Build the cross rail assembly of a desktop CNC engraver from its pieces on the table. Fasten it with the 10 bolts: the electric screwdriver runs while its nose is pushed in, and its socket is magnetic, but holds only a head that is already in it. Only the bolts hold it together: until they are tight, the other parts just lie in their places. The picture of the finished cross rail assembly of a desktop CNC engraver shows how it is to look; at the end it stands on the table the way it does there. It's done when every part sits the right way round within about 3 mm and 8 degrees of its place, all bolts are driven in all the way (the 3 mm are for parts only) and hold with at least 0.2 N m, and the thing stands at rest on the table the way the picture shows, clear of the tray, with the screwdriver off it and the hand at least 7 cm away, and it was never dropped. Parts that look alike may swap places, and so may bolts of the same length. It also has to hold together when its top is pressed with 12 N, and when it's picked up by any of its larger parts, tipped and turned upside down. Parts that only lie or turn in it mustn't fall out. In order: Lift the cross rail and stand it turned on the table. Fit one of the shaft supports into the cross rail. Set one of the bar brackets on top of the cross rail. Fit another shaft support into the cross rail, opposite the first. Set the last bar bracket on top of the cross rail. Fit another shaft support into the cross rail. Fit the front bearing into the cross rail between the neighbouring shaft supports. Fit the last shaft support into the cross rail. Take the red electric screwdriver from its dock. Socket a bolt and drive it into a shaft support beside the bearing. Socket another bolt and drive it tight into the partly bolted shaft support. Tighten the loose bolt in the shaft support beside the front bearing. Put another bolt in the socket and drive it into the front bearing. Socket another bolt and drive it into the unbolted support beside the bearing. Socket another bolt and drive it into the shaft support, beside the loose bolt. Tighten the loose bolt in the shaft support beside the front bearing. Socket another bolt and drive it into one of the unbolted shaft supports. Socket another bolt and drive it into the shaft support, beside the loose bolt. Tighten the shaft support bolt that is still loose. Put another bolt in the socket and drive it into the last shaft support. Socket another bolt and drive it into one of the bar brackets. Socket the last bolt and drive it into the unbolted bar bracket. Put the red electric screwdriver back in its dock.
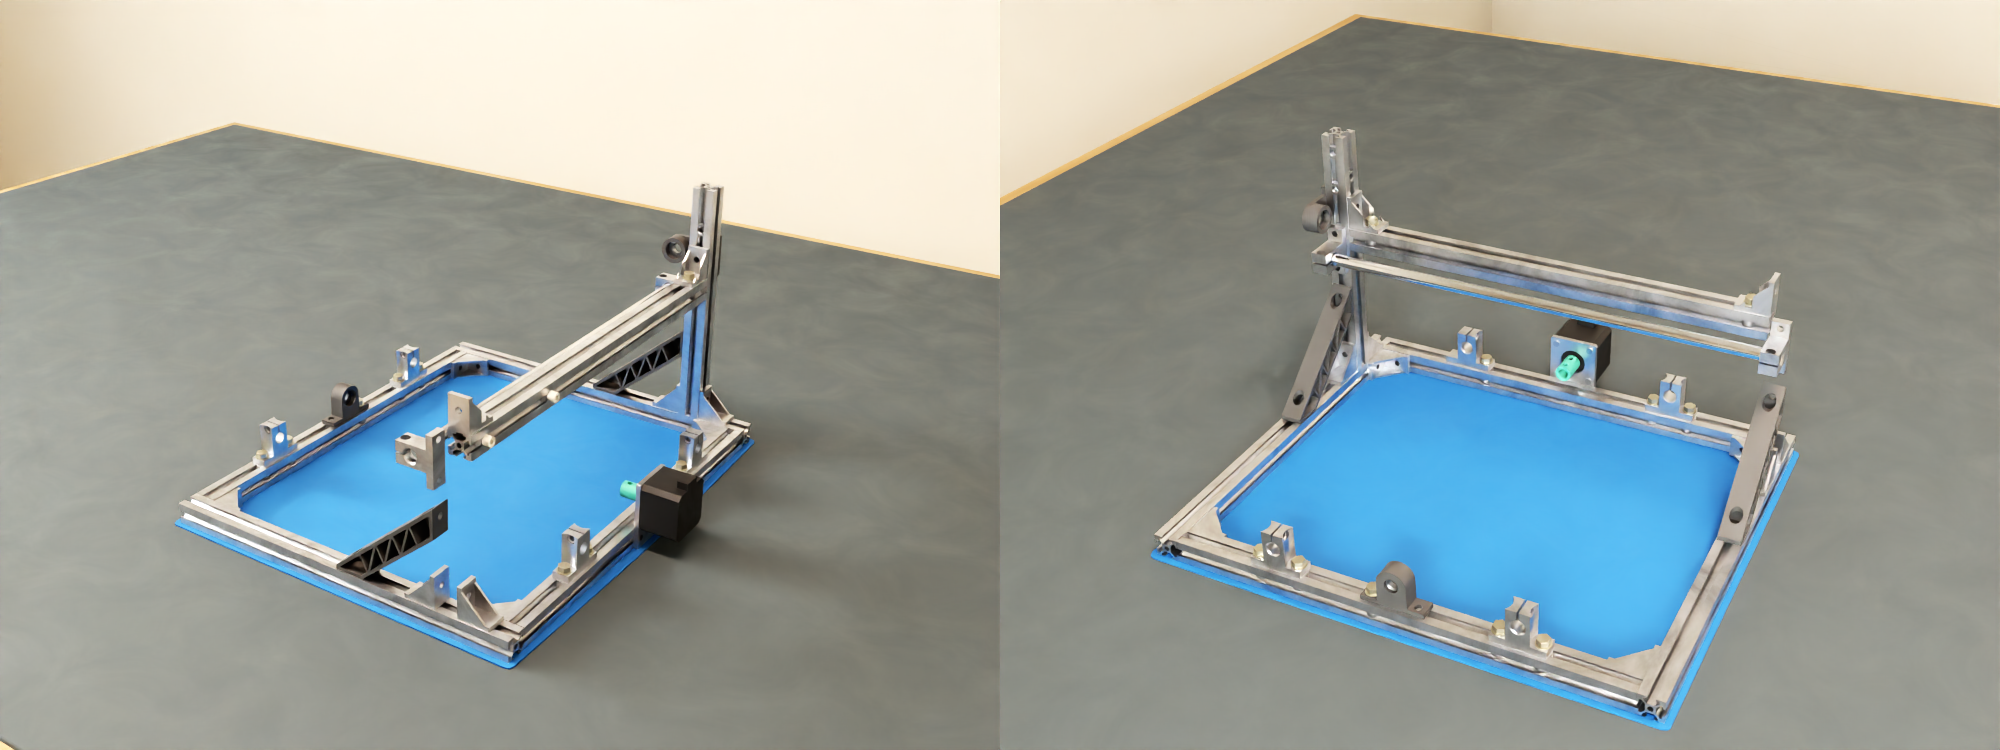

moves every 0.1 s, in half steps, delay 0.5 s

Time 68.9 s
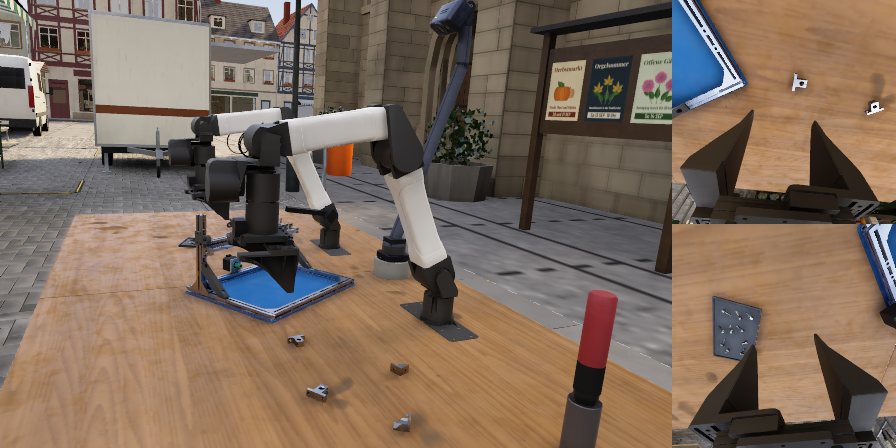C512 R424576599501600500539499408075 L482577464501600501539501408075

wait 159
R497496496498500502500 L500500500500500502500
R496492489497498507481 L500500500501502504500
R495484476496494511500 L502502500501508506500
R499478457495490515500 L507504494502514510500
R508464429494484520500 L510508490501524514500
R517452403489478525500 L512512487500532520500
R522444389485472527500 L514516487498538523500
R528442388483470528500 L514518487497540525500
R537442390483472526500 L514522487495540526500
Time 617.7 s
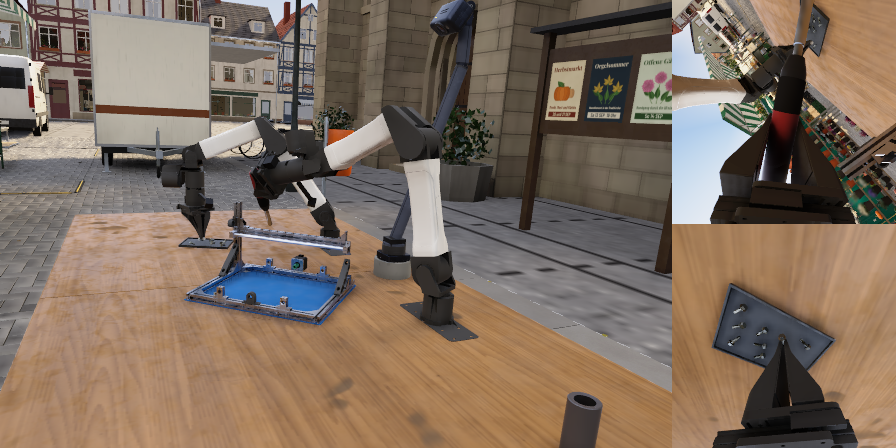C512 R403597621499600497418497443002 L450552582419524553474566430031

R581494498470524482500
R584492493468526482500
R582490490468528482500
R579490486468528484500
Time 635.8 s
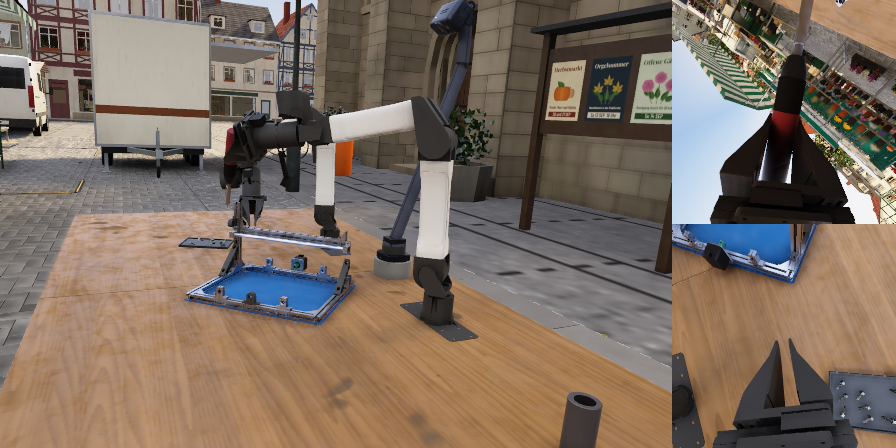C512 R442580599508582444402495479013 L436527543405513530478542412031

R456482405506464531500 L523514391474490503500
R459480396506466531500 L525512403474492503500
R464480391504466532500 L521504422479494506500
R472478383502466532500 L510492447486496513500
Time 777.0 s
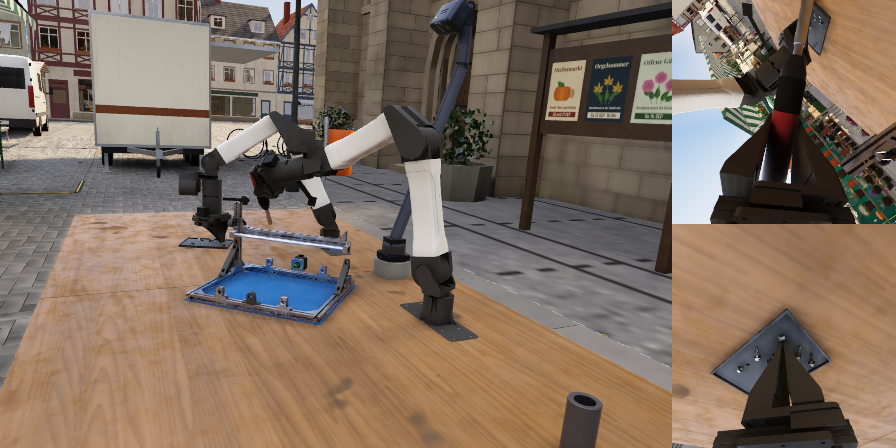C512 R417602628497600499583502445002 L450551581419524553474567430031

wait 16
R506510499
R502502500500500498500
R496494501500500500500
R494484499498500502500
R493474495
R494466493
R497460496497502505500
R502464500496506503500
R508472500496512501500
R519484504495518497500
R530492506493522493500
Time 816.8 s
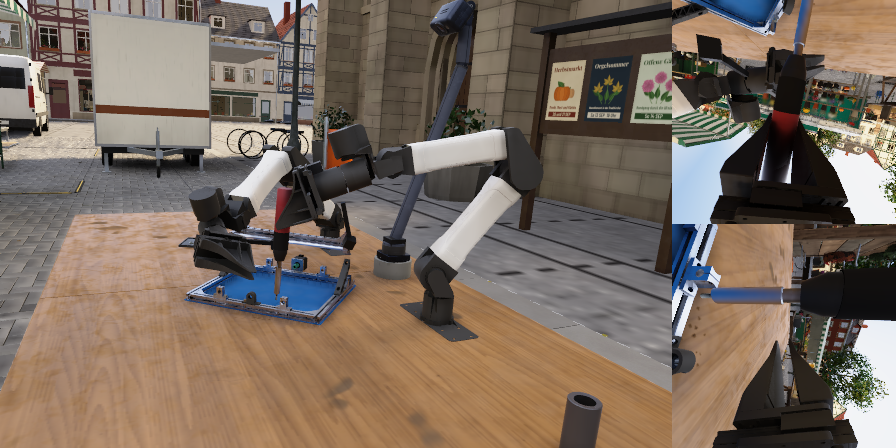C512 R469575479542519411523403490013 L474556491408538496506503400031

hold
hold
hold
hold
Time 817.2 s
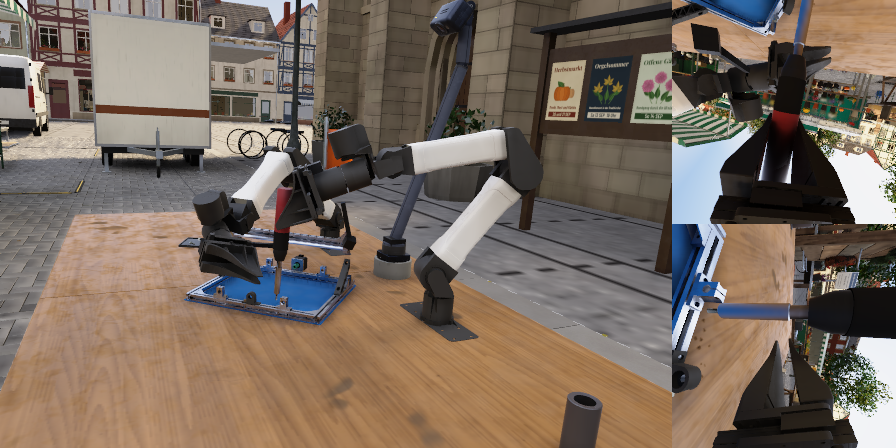C512 R470576479543519412522403489013 L474556491408538496506503400031

hold
hold
hold
hold
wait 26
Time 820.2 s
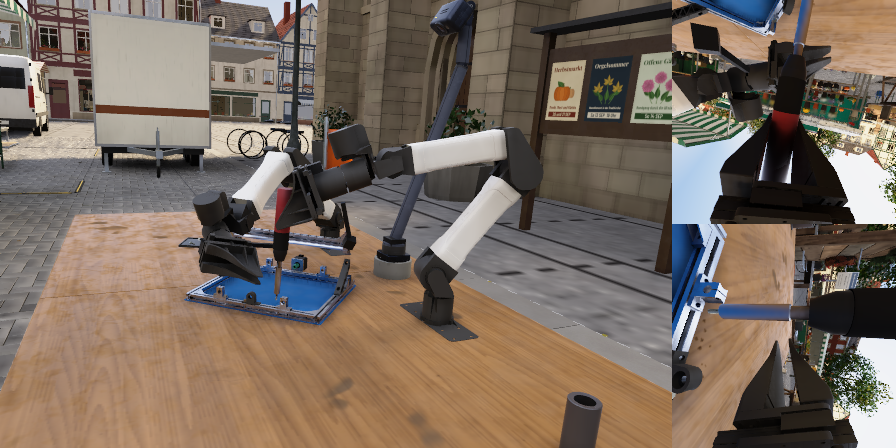C512 R470576479543520412522403489013 L474556491408538496506503400031

hold
hold
hold
hold
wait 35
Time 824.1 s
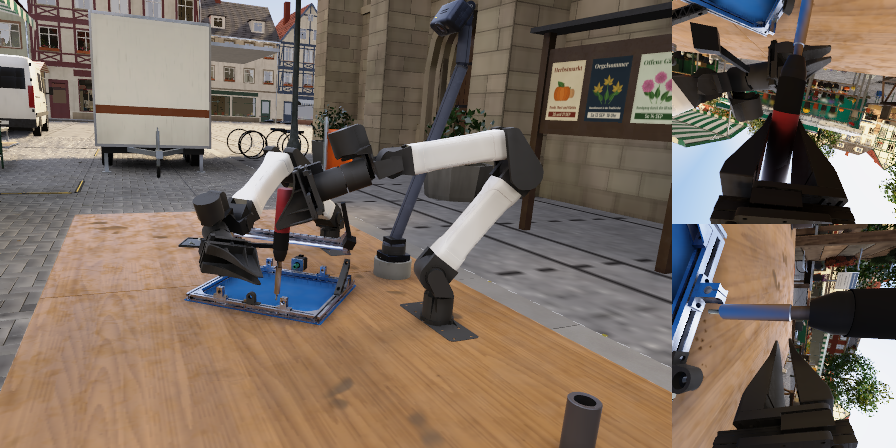C512 R470576479543520412522403489013 L474556491408538496506503400031

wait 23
R502508500502500500500 L484446499
R498498498500500500500 L484452501496500521500
R498496498 L486452501
hold
hold
R499494496498500500500
hold
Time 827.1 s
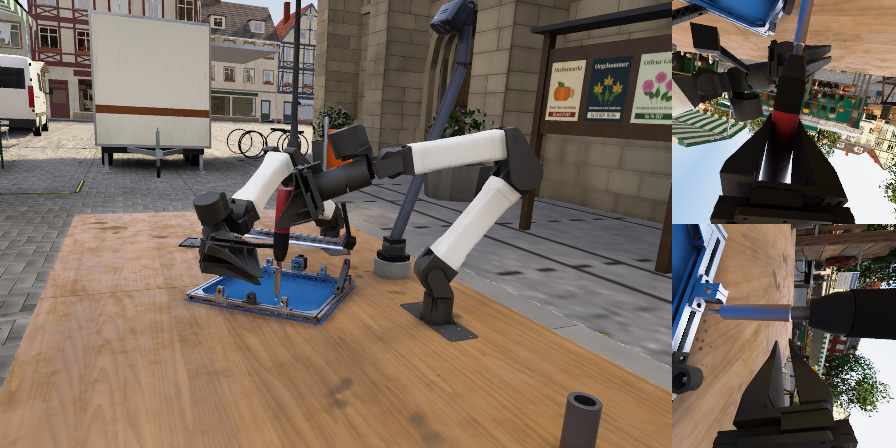C512 R470576479542520412522403489013 L474556491408538496505503400031

hold
hold
hold
hold
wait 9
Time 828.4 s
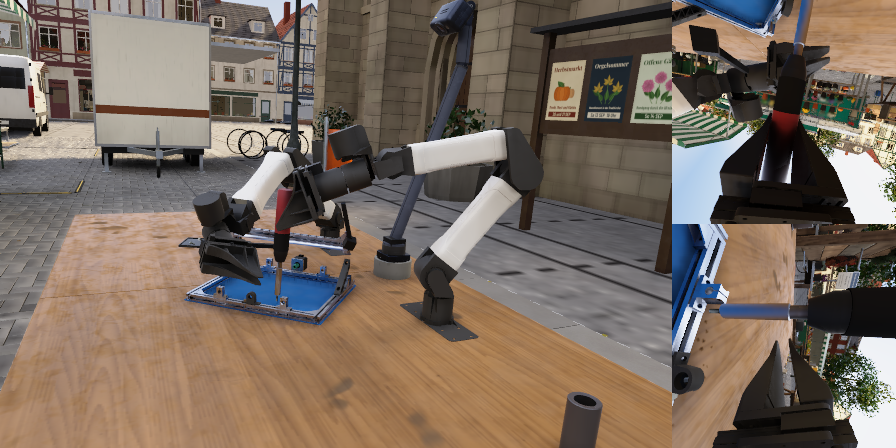C512 R470577479542520412522403489013 L474556491408538496506503400031

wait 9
L484450501
hold
L484450501500500522500
hold
hold
L484448501498500523500
hold
hold
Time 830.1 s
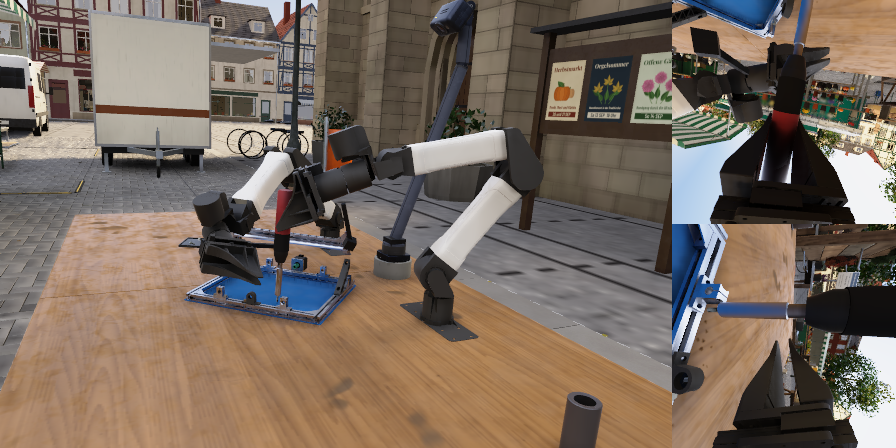C512 R470577479542520412522403489013 L475557491408539496506503400031

hold
hold
hold
hold
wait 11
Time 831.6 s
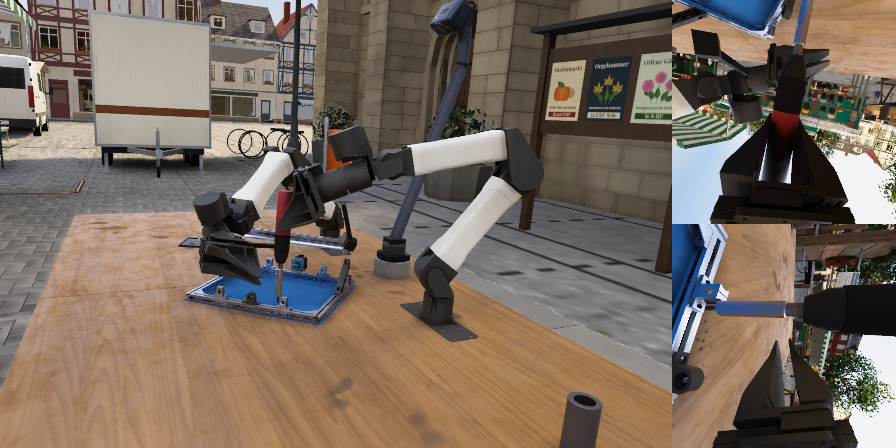C512 R470576479542520412522403489013 L475557491408539496506503400031

hold
hold
hold
hold
L482442500
L480438500497500525500
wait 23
L478448500498500521500
L476458501500500518500
L473464499499500516500
L473466499499500516500
L474464501499500516500
L474462503499500516500
L474460501
hold
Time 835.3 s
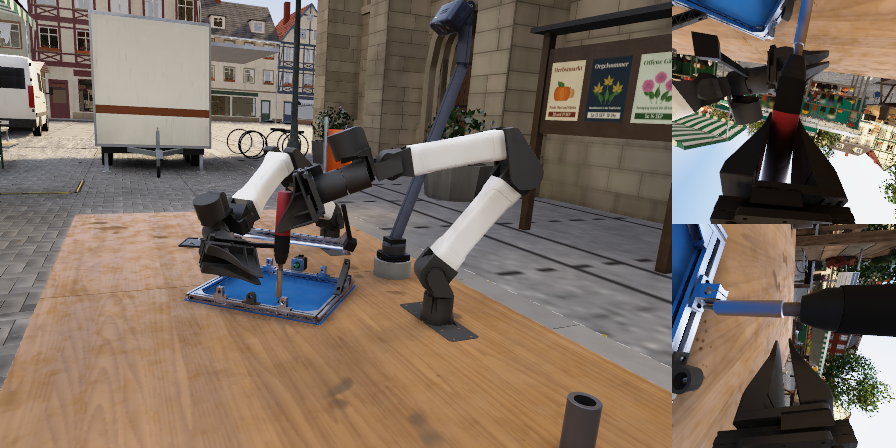C512 R470576479542520412522403489013 L474558491409540496506503400031

hold
hold
hold
hold
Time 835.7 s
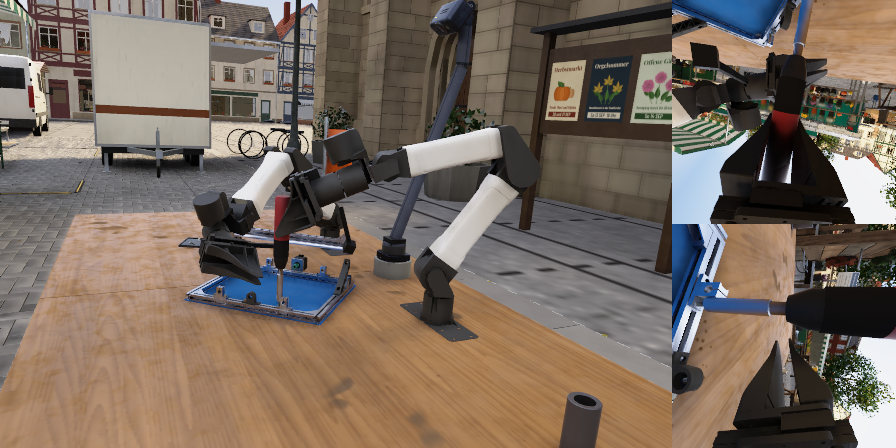C512 R470576479542520412522403489013 L474561492410543496506503400031

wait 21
L478448500
L478446500497502523500
hold
hold
hold
hold
hold
hold
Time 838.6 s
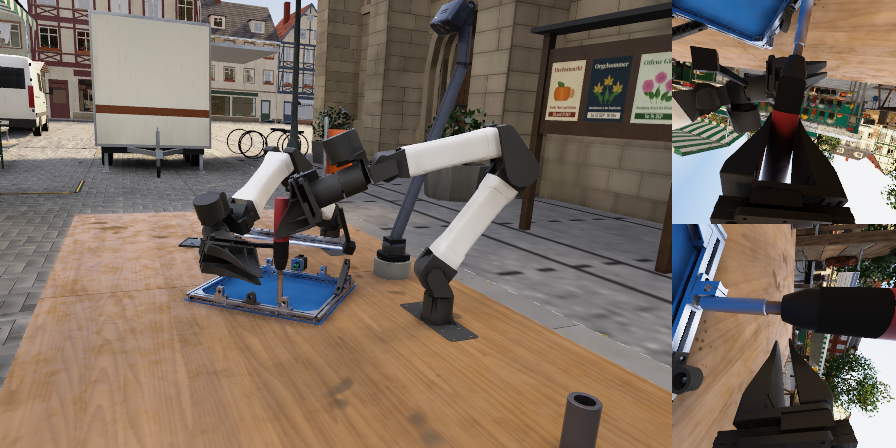C512 R470576479542520412522403489013 L474561491410543496505502400031

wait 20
L476442503
L472438504499500525500
L470436502
hold
L471444500
L473450499498500523500
L476456501
hold
L480464500500500518500
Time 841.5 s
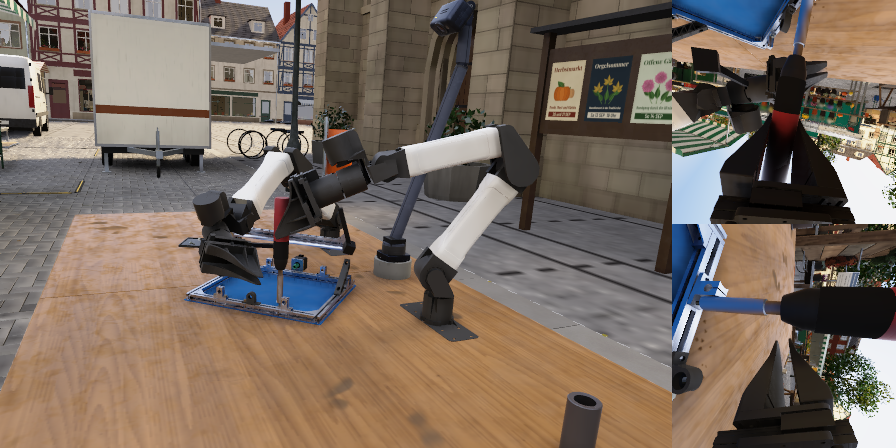C512 R470576479542520412522403489013 L474561492410543496505502400031

L484472501501500514500
L490484500500500508500
L496496499501500504500
L498502500500500502500
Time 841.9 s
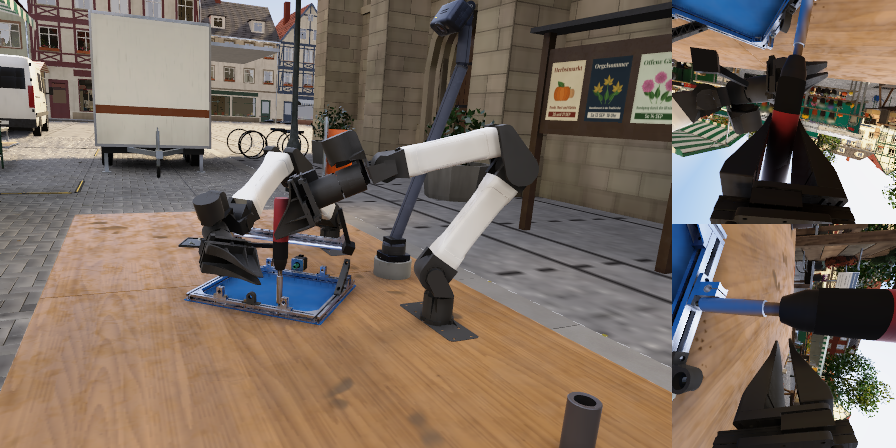C512 R470576479542520412522403489013 L473561492410543496505502400031

hold
hold
hold
L498502500
hold
hold
L498502500500500500500
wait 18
L499500496
L500498490496498501500
L502498487494498501500
L501498484494496499500
L499498484494496499500
L500498482
L500498482492496500500
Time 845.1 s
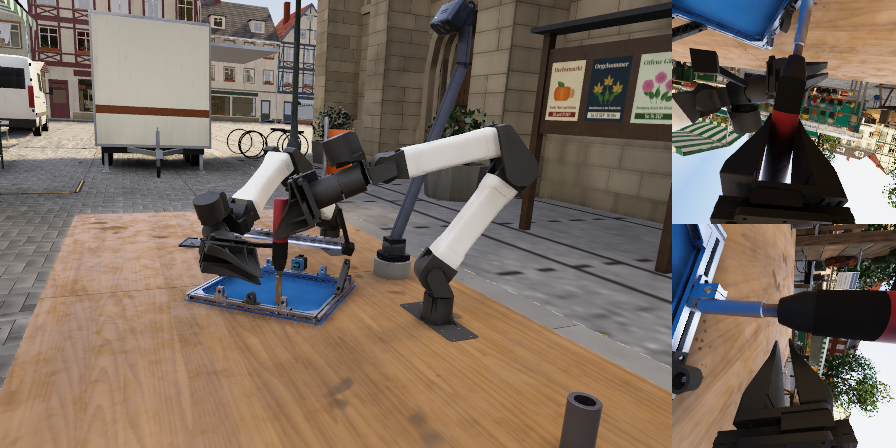C512 R470576479542520412522403489013 L474562491410543496506502400031

hold
L500496488496496501500
L500494498500500502500
L500494502
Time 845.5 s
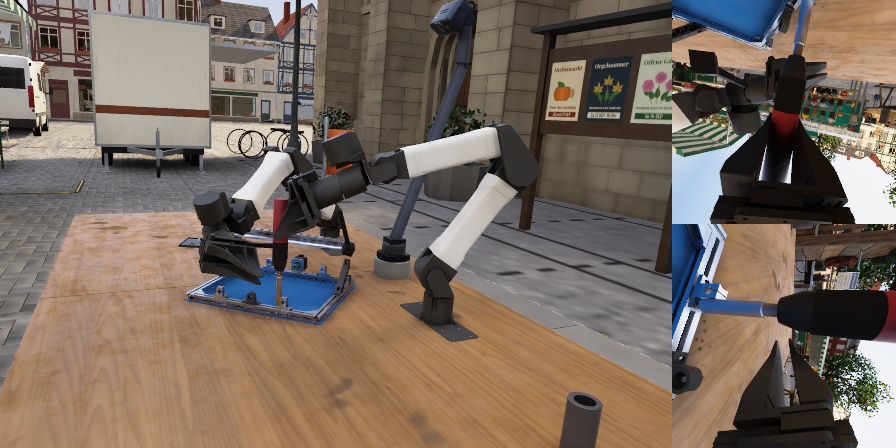C512 R470576479542520412522403489013 L474562491410543495506501400031

L500494500500500502500
hold
L500494500
hold
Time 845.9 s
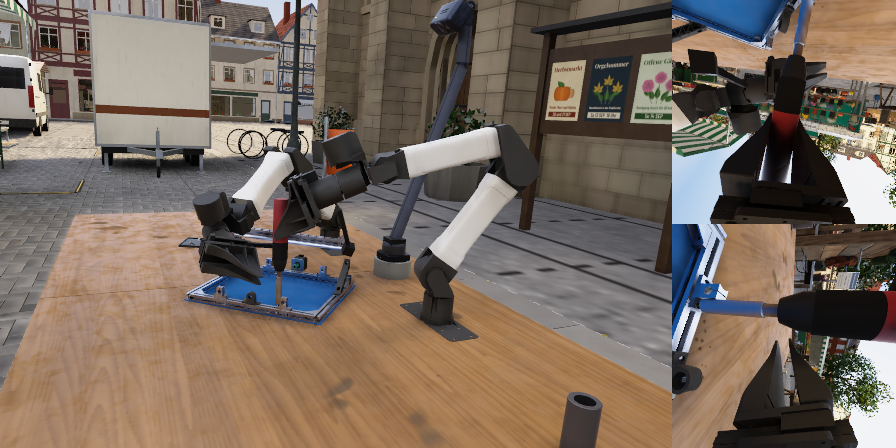C512 R470576479542520412522403489013 L474562491410543496506501400031

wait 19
L502498500
L506512499501500496500
L516532499502500487500
L533562500501500475500
L553596498502500461500
L571626500502500449500
L586648501504500438500
L588648501503500436500
L588646503
hold
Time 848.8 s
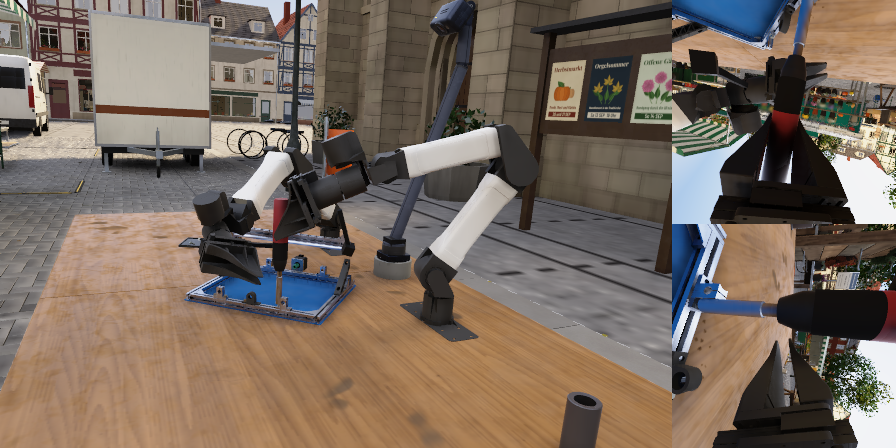C512 R470576479542520412522403489013 L474562491410544496505501400031

hold
L589638504
hold
L589638504
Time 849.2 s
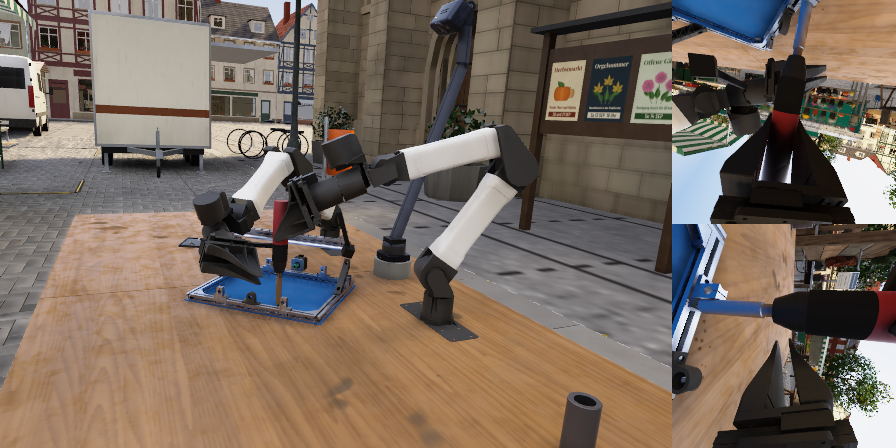C512 R470576479542520412522403489013 L474564491410544496505502400031

hold
hold
hold
hold
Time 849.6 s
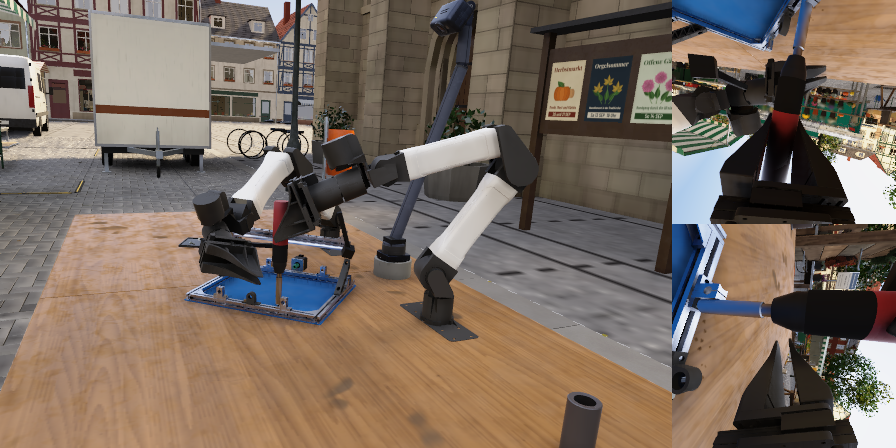C512 R470576479542520412522403489013 L474564491410544496505502400031

L584630503503498442500
L561600500501498455500
L538564498500498471500
L516522499502500487500
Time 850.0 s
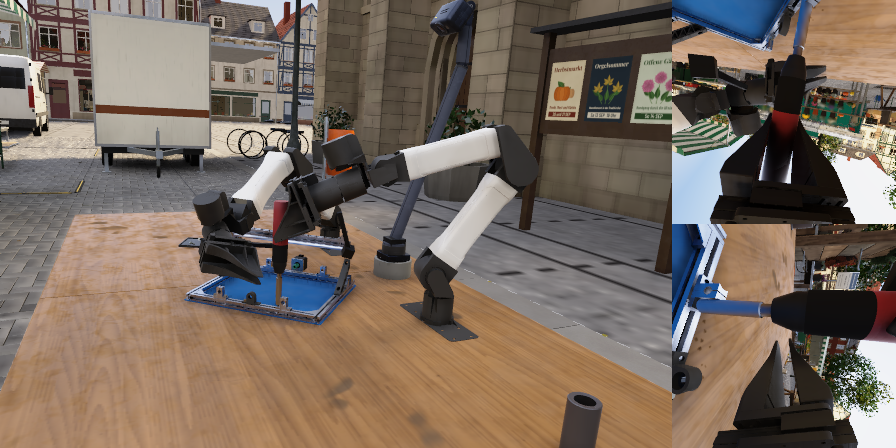C512 R470576479542520412522403489013 L474564491410544497505502400031

L500490500500500500500
L496486501500500500500
hold
hold
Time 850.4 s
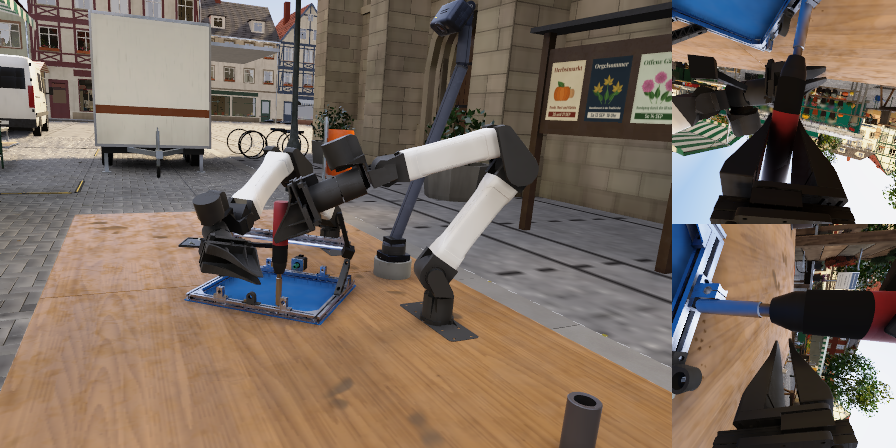C512 R470576479542520412522403489013 L474563491410544496505502400031

L498490498498500502500
hold
hold
hold
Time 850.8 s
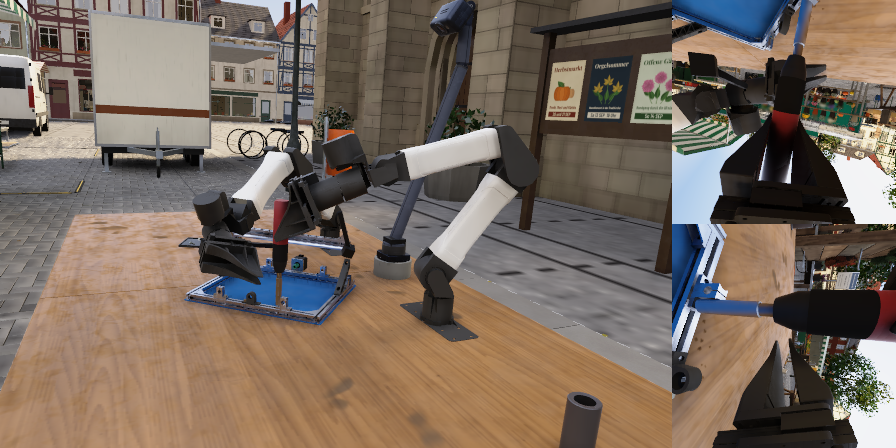C512 R470576479542520412522403489013 L474562491410543497505502400031

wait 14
L498488498
L491476498498500509500
L487462498499500515500
L481452498497500517500
L479442498498500519500
L479438496
L477432498
L477426498
L479418498
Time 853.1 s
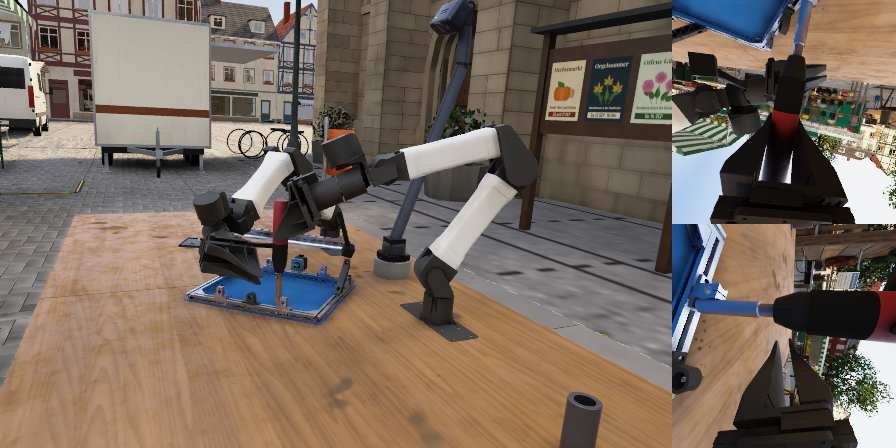C512 R470576479542520412522403489013 L473562491410543497505502400031

L480412500
L480410500
L480412500
L480414500
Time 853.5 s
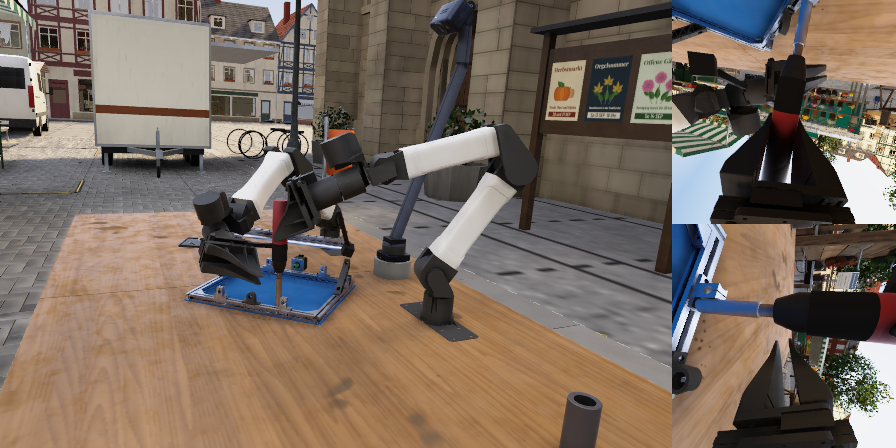C512 R470576479542520412522403489013 L473562491410544497505502400031

L478418500
L478424500
hold
hold
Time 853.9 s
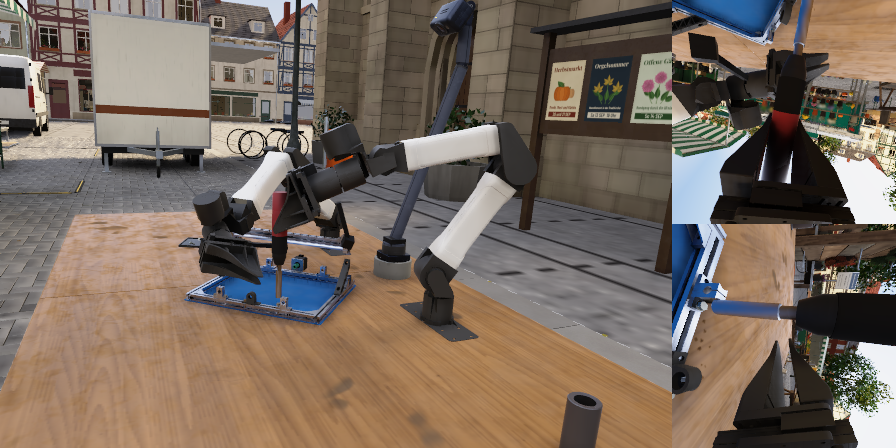C512 R470576479542520412522403489013 L473557491410544496505502400031

hold
hold
hold
hold
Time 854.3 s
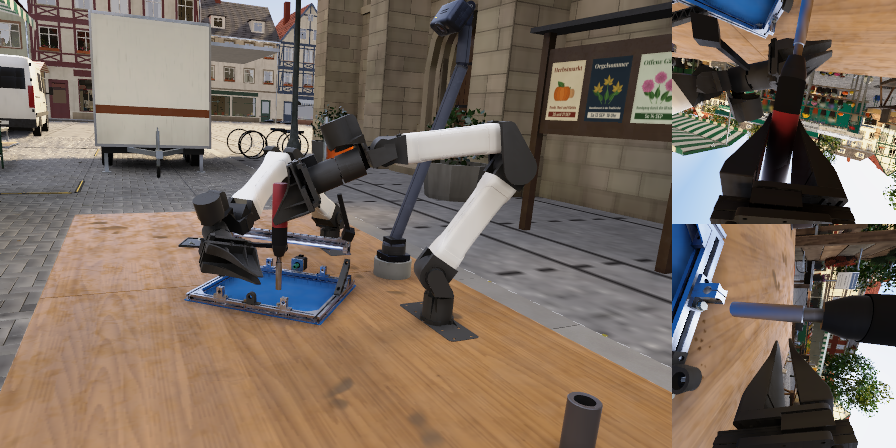C512 R470576479542520412522403489013 L473553491410543496505502400031

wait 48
R497494496 L480444500498500521500
R494488493498502502500 L480444502498500523500
R485466489495504507500
R467444486494508509500
R453428487493514514500
R433424493495518515500
R410438508499524515500
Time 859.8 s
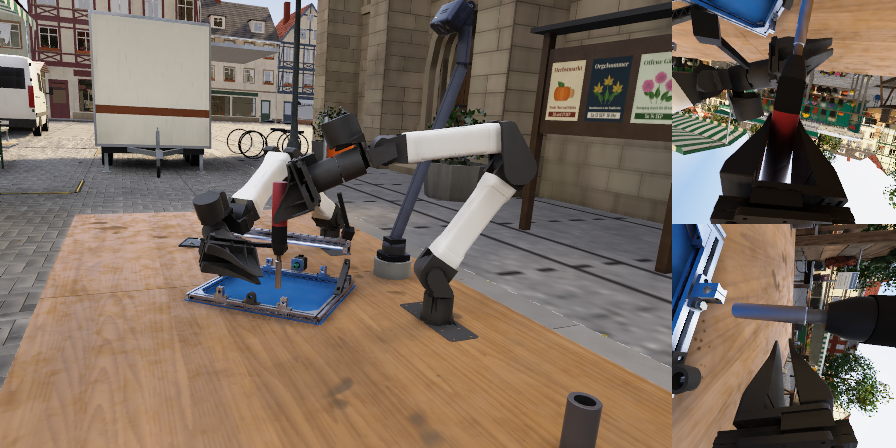C512 R470576479542519412522403489013 L473553491410543496505502400031

R395454523503528514500
R382478540508530511500 L478440502501500524500
R378496551514530509500 L473434508501502526500
R383508558516530509500 L465424519508504529500
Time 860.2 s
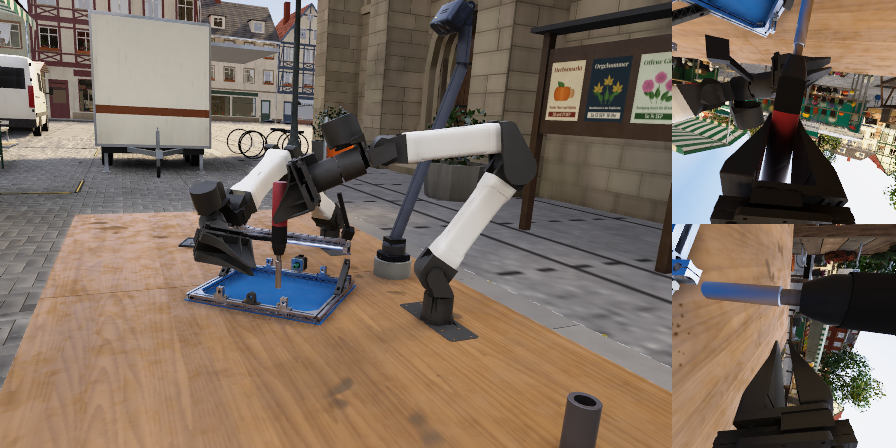C512 R464569477536520409527404489013 L473553492410543496505502400031

R389510565518530509500 L454412534515506534500
R394508570518530509500 L442394555524508538500
R397512576520530506500 L431378573531510543500
R398518582522530506500 L430366586537512543500
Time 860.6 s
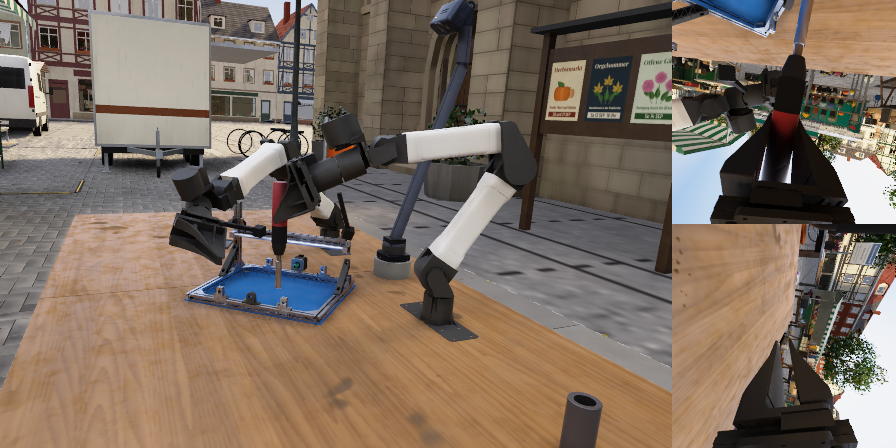C512 R445568482519528406529407479013 L473553492410543497505503400031

R399522586524528505500 L431364594541514543500
R404522591525526503500 L438362596545514542500
R409518594525526503500 L445362599547516539500
R411506596522526506500 L453364599548518537500
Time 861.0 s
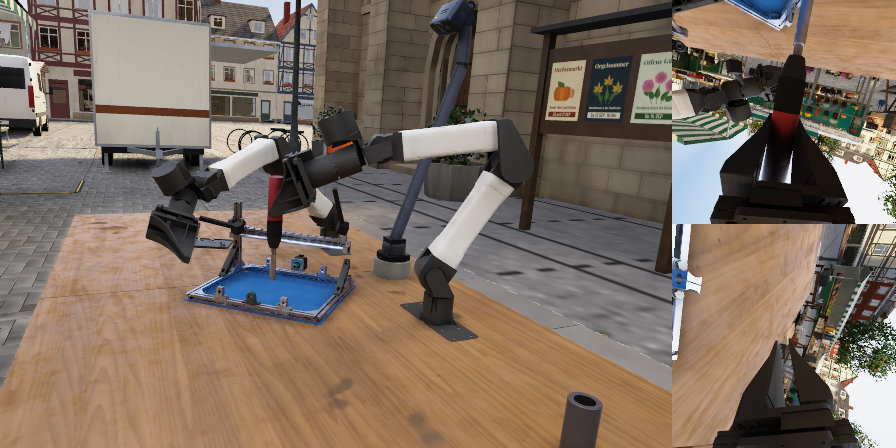C512 R426572493502538408528411464013 L468548499408538504502514401031

R414500599522526506500 L457364601548518535500
R419498606522524506500 L463364601548520533500
R429500610523522503500 L470364602548520533500
R437502613523522503500 L472372602543520532500
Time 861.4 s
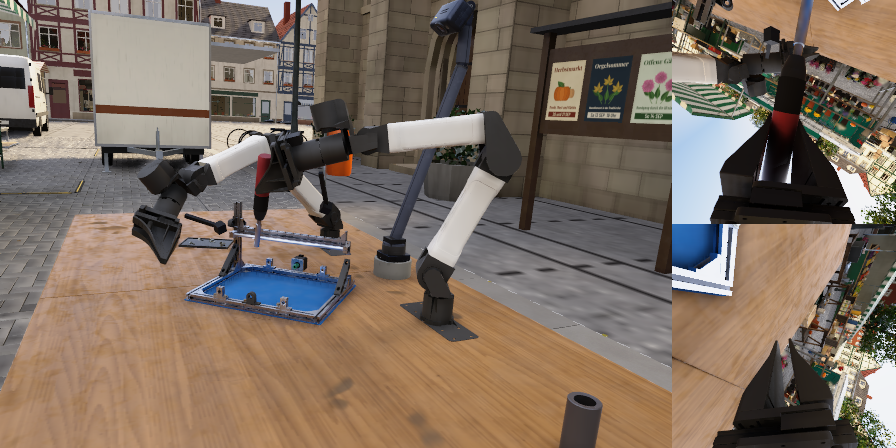C512 R411579508488552416522418446013 L460538514405527517494537407031

R442506618525520501500 L470384604539518529500
R449510623525520501500 L469410608529518525500
R458514627526520497500 L468438613522516520500
R467510629526518497500 L472464614516514517500
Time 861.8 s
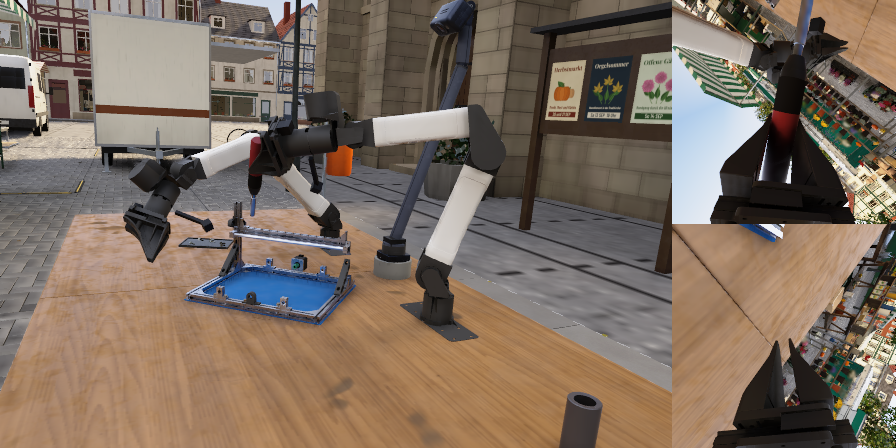C512 R397584525476564426514427433013 L454529529406517530484557420031

R476512631527518494500 L474482615513514516500
R484516634529516492500 L482488614513514516500
R492520634528516488500 L488490611515514513500
R499518635528514488500 L491488608515512513500
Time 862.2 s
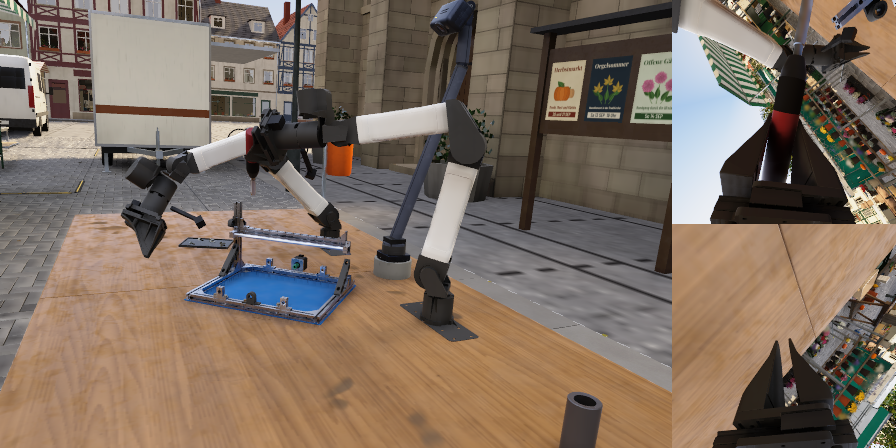C512 R388588545469574440504438422013 L450526546409512540478567429031

R505514634528514486500 L491484608515512515500
R509508633528514486500 L493474595516510517500
R514504632527512484500 L496464580516508517500
R520500631525510485500 L497446556
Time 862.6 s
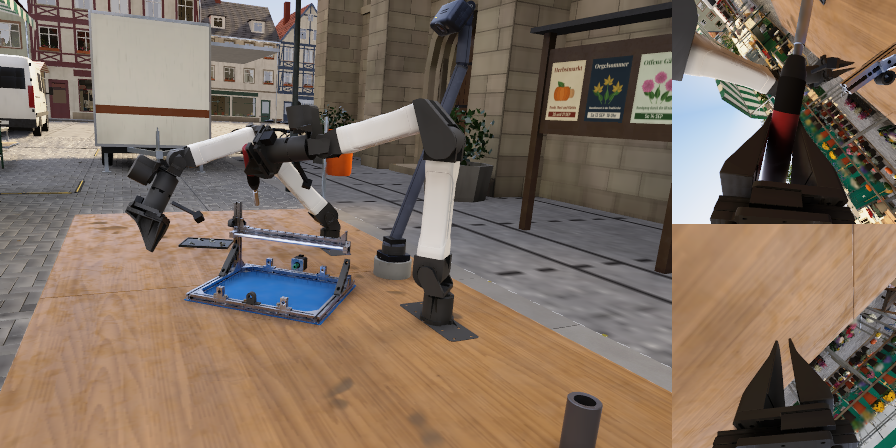C512 R384591567467583456494451413013 L448538564414518547476567430031

R526494629523510485500 L493432538
R532490628523510483500 L489420527
R540492629523510481500
R550490625522508479500 L487414517521500522500
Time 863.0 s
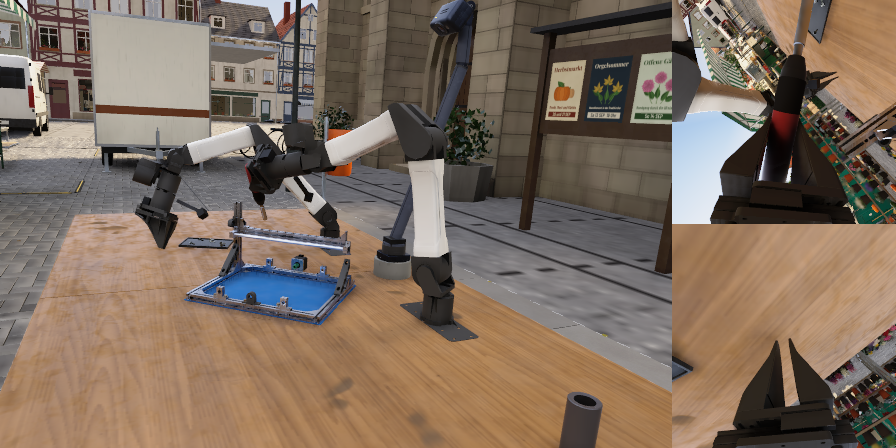C512 R385596589473592473483467407013 L449549578418523552475567430031

R554484618520506480500
R553484601516506480500
R547486580513504483500
R535488552510502488500
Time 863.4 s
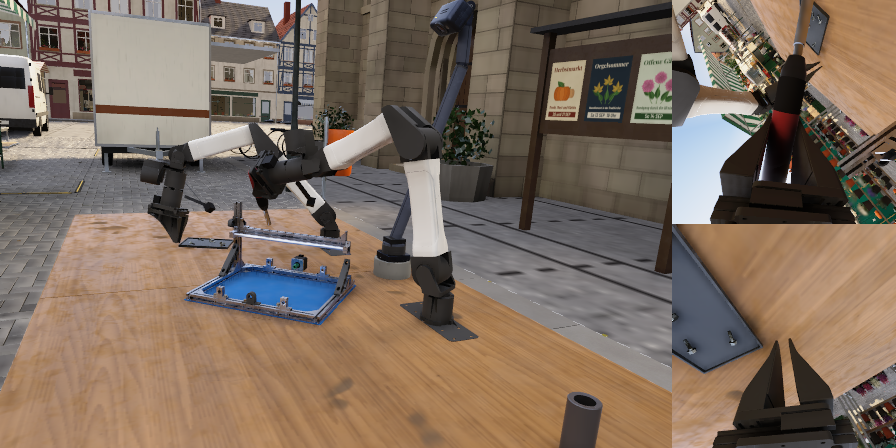C512 R389597610482598487474483405013 L449551581419524553474567430031

R522490530
hold
hold
hold
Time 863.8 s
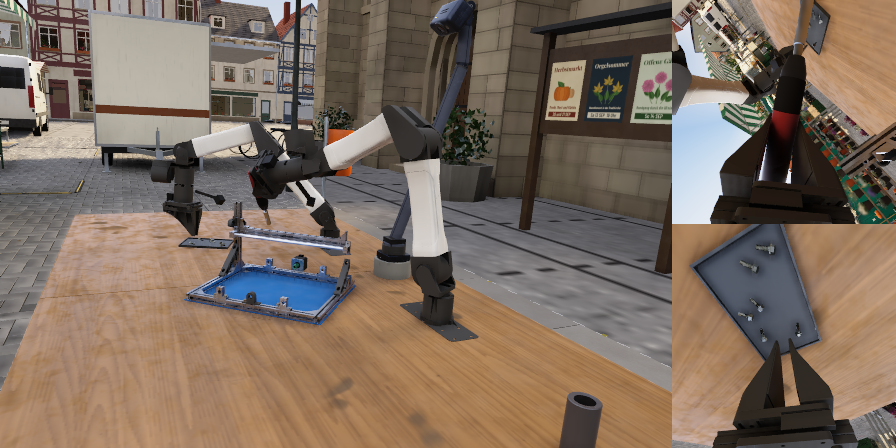C512 R397596628493600498470496405013 L449551581419524553474567430031

hold
hold
hold
hold
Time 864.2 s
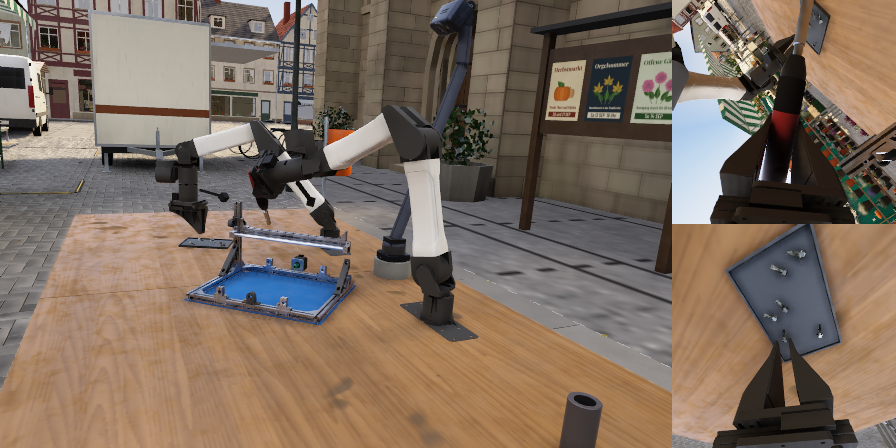C512 R399596631496600500469499405013 L449551581419524553474567430031

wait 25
R504496501500500500500 L486418513
R502506500500502500500 L488418511518500521500
R500516500500504500500 L490420510
R502528500500506500500
R504536501
R509540502501504496500
R506534501
R505526503
hold
hold
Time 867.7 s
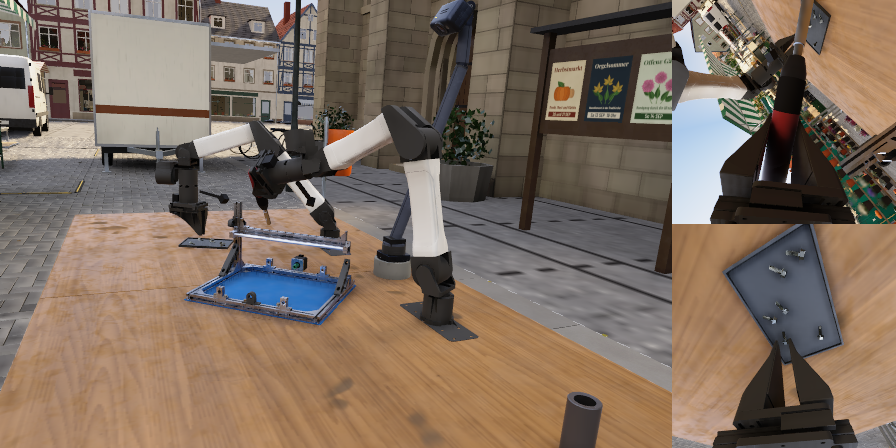C512 R399599631496600500467499406013 L449551581418524553474567430031

R505516503501500496487
R505516503
hold
hold
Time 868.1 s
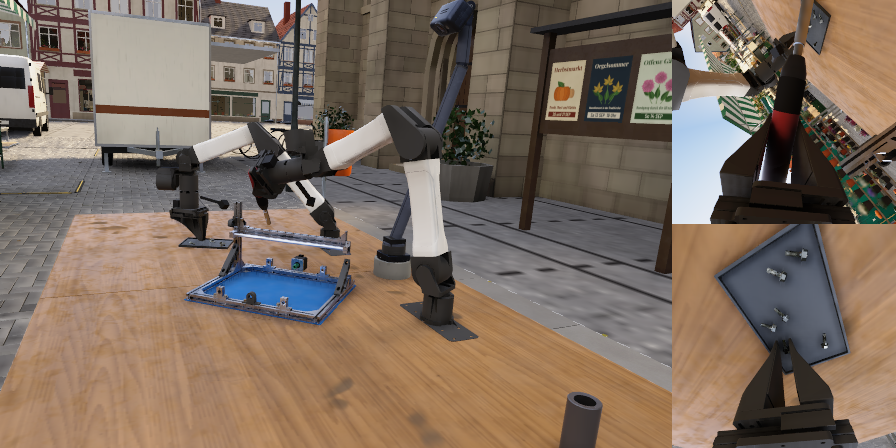C512 R400602631497600500467499406013 L449551581418524553474567430031

hold
hold
hold
hold
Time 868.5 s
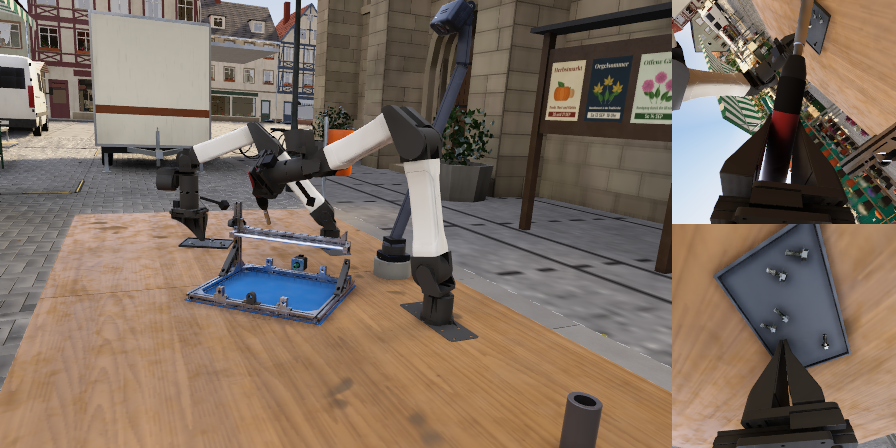C512 R400602631497600500467499406002 L449551581418524553474567430031

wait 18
R502510502500500498500
R498498500500500500500
R496486499500500502500
R494474499499500504500
R492462502
R492454500499502506500
R492452500499506506500
R494458499499510506500
R496470499499516504500
R500484498498522502500
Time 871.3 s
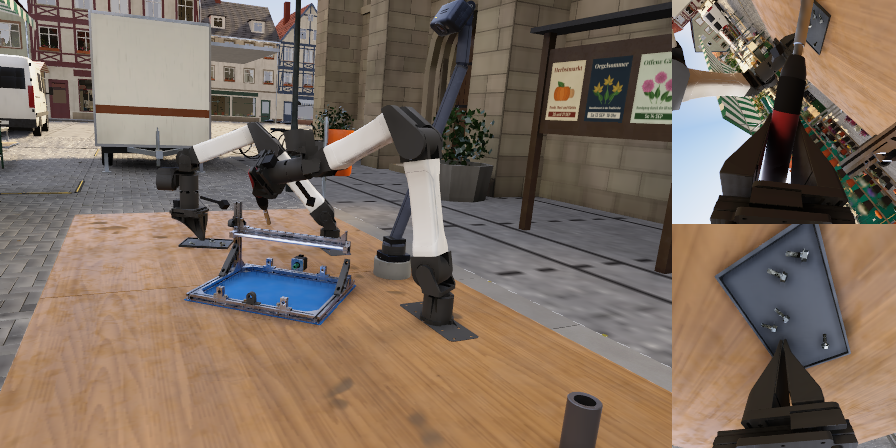C512 R400601631497600500467499406002 L449551581418524553474567430031

R499490496498530502500
R501490494496538503500
R504492491496544503500
R504496491496546503500
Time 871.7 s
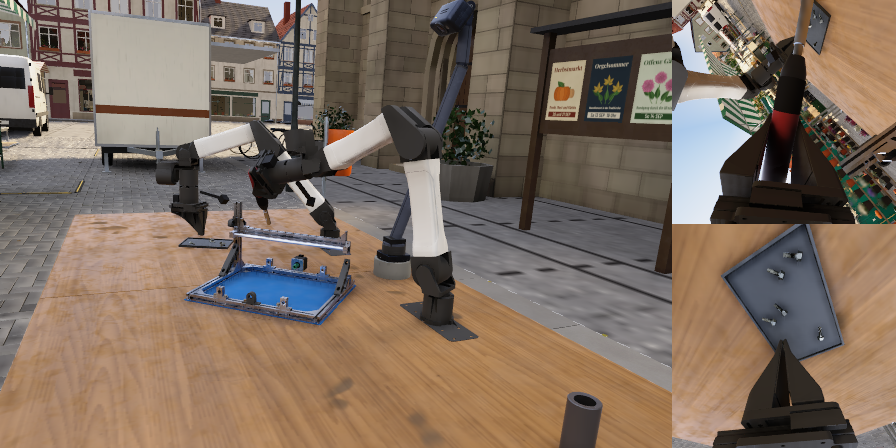C512 R400596630496600500464498407002 L449551581418524553474567430031

R500498490496546501500
R498498492496546501500
R496496493498546502500
R497496495498548502500
